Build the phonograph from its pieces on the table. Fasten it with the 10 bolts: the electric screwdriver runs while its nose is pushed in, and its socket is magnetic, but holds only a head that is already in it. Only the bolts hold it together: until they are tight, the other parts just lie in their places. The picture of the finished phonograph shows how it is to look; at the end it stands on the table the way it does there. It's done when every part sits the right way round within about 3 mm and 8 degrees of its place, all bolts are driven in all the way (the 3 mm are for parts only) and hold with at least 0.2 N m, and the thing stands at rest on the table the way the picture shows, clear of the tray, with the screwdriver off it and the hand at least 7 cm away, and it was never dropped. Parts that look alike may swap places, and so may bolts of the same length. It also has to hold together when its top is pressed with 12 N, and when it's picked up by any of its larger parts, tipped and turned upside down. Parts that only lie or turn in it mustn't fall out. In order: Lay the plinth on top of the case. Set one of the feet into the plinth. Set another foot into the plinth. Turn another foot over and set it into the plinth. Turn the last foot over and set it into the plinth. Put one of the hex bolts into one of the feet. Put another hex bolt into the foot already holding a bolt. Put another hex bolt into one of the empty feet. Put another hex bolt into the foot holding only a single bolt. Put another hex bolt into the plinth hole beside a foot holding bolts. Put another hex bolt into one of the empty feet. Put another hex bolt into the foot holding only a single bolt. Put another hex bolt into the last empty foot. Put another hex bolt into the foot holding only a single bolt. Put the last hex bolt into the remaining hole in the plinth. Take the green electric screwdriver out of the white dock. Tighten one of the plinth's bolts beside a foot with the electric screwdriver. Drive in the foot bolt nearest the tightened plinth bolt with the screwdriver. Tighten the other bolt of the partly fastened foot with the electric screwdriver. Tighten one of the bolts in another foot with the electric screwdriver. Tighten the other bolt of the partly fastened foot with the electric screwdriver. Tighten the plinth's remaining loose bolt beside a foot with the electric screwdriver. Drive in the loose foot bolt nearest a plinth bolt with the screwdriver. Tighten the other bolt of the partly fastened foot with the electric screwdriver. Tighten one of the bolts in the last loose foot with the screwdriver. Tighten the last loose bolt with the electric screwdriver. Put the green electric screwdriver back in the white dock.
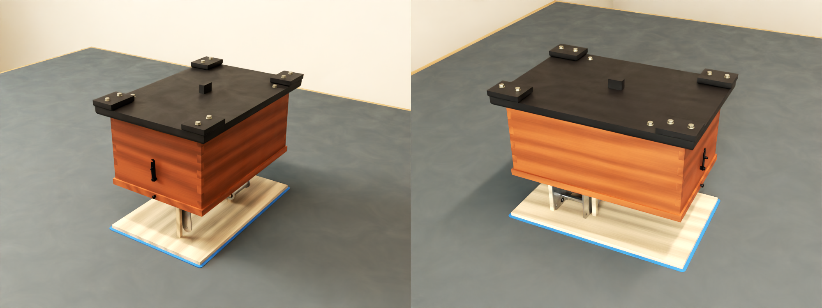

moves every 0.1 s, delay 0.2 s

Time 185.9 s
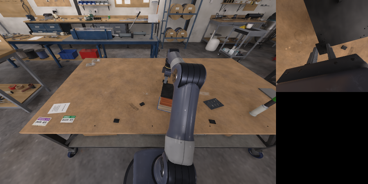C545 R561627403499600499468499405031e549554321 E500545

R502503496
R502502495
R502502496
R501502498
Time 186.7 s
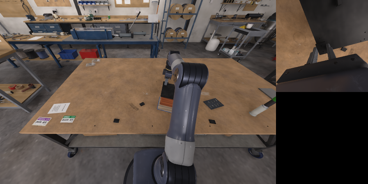C545 R562630401499600499468499405031e549553319 E500545

R500503499
hold
hold
hold
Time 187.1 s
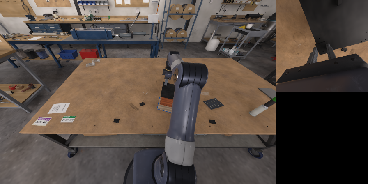C545 R562631401499600500468499405031e549553320 E500545

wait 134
R500503499500500500515
R500503499500500500509
hold
hold
hold
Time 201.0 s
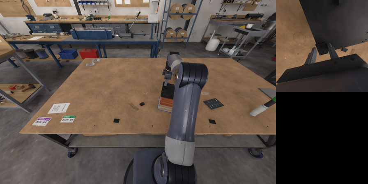C545 R562631401499600500468499405040e549553319 E500545

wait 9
R500500499
R500496499
R501491498
R503486498
R507482498
R514479496
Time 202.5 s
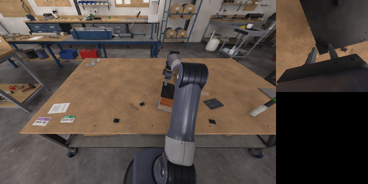C545 R562630400499600499468499405040e549553319 E500545

R521479493500499500500
R530480489
R538483485500499500505
R545488483500499500500
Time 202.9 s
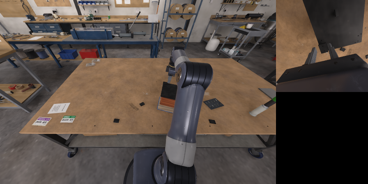C545 R568621399499600500468499405040e551551317 E500545

R548494482500498500500
R549496481
R549498479500499500500
R548503478500498500500
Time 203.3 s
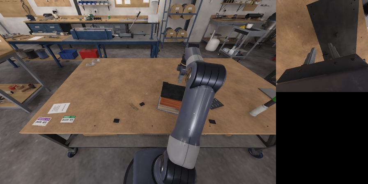C545 R587616392499600500471499404045e559550313 E500545

R547508476
R544512474500499499500
R542515473500498499500
R541518472
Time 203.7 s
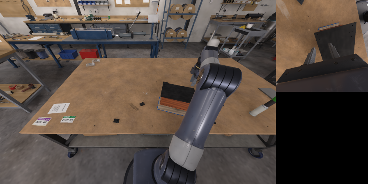C546 R604617381498600500474499403045e565549307 E500545

R539521471500499500500
R537523469500499500500
R535526469500499499500
R531527470500499499500
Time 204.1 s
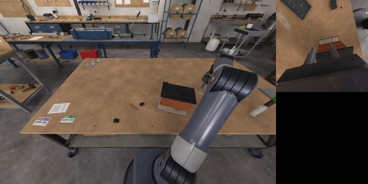C546 R622625369498600500476500403045e573550303 E500545

R527529470500498500500
R524530470
R522532468500499499500
R519532467500499499500
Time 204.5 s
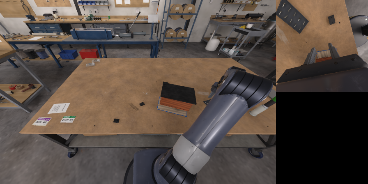C546 R636638356498600500479500402045e580552300 E500545

R516533467
R512533471500499500500
R508530476
R504524484
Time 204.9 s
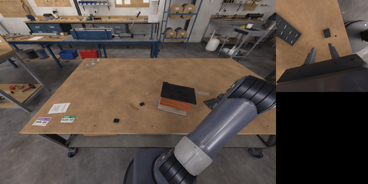C546 R645653342499600500480500402045e587554296 E500545

R502518490
R501511496
R499506499
R499503500
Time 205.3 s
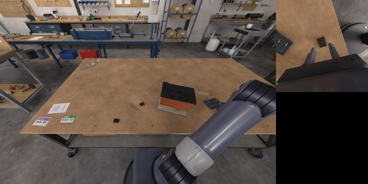C546 R648664335499600500481500402045e591557295 E500545

R499500500
hold
hold
hold
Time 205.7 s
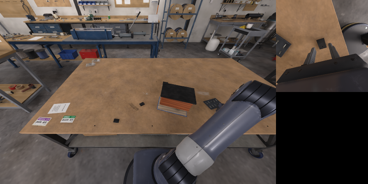C546 R648666334499600500481500402045e592558295 E500545

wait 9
R499503499
R499507500500499499500
R499511500
R499515501
R499517501
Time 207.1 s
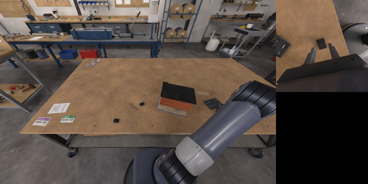C546 R648667334499600500481500402045e592558295 E500545

R499515501
R499510500
R499506500
hold
